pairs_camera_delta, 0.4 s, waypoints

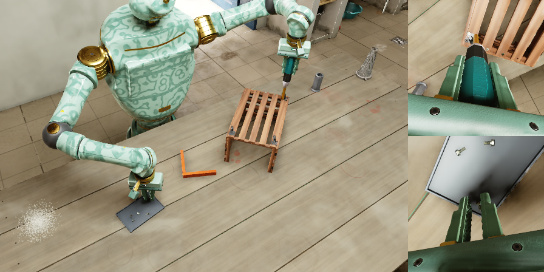R -199 221 1192, -1 69 72, -100 -6 4, 14. L 331 -256 1276, 0 69 73, -97 -17 16, 29. Base. Camera 1038, 1 -70 -72

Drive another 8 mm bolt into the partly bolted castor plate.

R: position x=+0 y=+0 z=+0 | L: position x=+0 y=+3 z=+3 rotation rx=-0.2 ry=-0.2 rz=+0.2 grip=-29 | base forward=+0 left=+0 turn_left=+0.0
